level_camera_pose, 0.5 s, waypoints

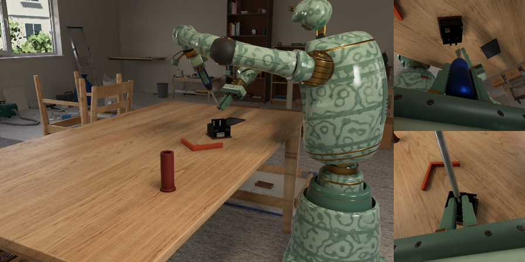R 109 297 1589, -59 64 -49, -64 0 77, 11. L 35 164 1528, 40 85 34, -14 -31 94, 34. Base. Camera 427, 0 25 97, 100 0 0
R527574647441564451436500577011 L509541632540585534486469594034 B500500500

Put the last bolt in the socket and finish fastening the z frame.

R539554672477595481437500577011 L518541633527594523490479597000
